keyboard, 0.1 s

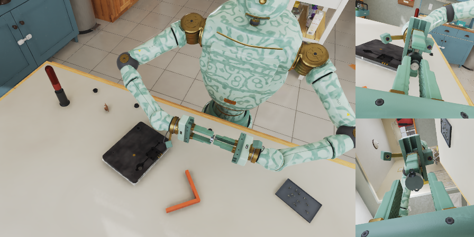R 153 761 528, 92 -1 -39, 1 100 -1, 40. L 182 760 515, -92 0 39, 39 0 92, 14. Base. Camera 1671, 3 78 63, 100 -4 0

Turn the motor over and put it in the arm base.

R> s1 x6 L> x5
